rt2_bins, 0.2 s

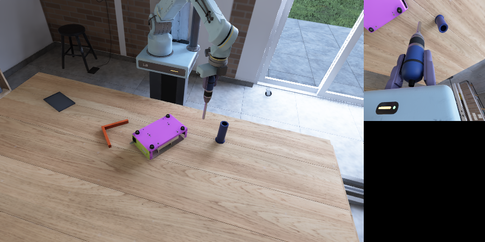R 550 390 322, 0 0 -100, -70 71 0, 34. Base. Camera 1325 432 825, -71 -14 -69, -26 96 7

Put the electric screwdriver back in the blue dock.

0 119 160 132 128 128 128 255 128 128 128
